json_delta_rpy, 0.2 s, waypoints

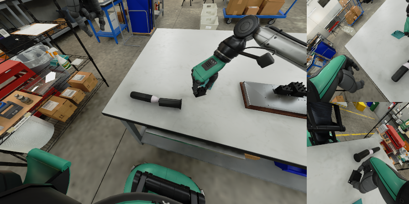R 519 -62 66, 8 -12 -99, -50 85 -14, 13, tips 15 28 124, 15 67 125, 7 45 63, -10 43 56, -22 42 51. L 504 324 287, 0 0 -100, -96 27 0, 21, tips 15 -22 124, 15 -72 126, 6 -44 74, -10 -41 66, -22 -39 59. Base. Head 17 41. Camera 190 25 408, 53 22 -82, 28 -96 -8

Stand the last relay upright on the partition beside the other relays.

{"right": {"position": {"x": 0.5, "y": 0.6, "z": 30.5}, "rotation": {"roll": -0.1, "pitch": 0.1, "yaw": 0.0}, "grip": 0.00, "thumb": {"thumb_x": 1.2, "thumb_y": 16.0, "thumb_z": -4.4}, "index": {"index_x": 2.4, "index_y": -16.9, "index_z": -5.1}, "middle": {"middle_x": 0.0, "middle_y": -0.1, "middle_z": 0.3}, "ring": {"ring_x": -0.1, "ring_y": 0.2, "ring_z": -0.2}, "little": {"little_x": 0.3, "little_y": 0.0, "little_z": 0.0}}, "left": {"thumb": {"thumb_x": 0.8, "thumb_y": 0.0, "thumb_z": 0.0}, "index": {"index_x": 0.0, "index_y": 0.2, "index_z": 0.0}, "middle": {"middle_x": 0.0, "middle_y": 0.0, "middle_z": 0.1}, "ring": {"ring_x": 0.0, "ring_y": 0.3, "ring_z": -0.6}, "little": {"little_x": 0.1, "little_y": 0.0, "little_z": 0.1}}, "base": {"forward": 0.1, "left": 0.0, "turn_left": 0.0}}
